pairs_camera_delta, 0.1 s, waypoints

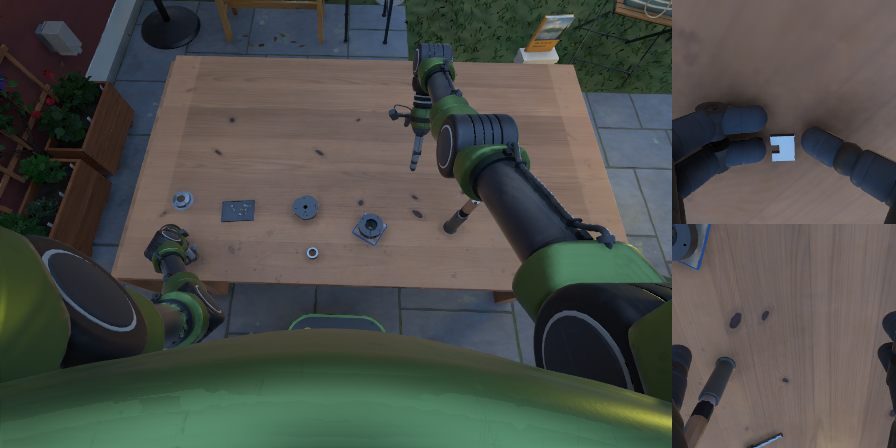R 221 -233 933, 0 36 93, 3 -93 36, 126, tips 0 -75 146, 12 74 147, -12 74 147. L -494 87 1086, 0 36 93, -53 -79 30, 20, tips 0 19 129, 12 -19 131, -12 -18 131. Base. Camera 1045, 0 -36 -93

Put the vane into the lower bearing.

R: position x=+0 y=+0 z=+0 rotation rx=+0.1 ry=+0.0 rz=+0.0 | L: position x=+0 y=+1 z=+3 rotation rx=-0.1 ry=+0.1 rz=+0.0 grip=-14 thumb thumb_x=+0 thumb_y=-9 thumb_z=-4 index index_x=+0 index_y=+7 index_z=-3 middle middle_x=+0 middle_y=+7 middle_z=-3 | base forward=+0 left=+1 turn_left=+0.0
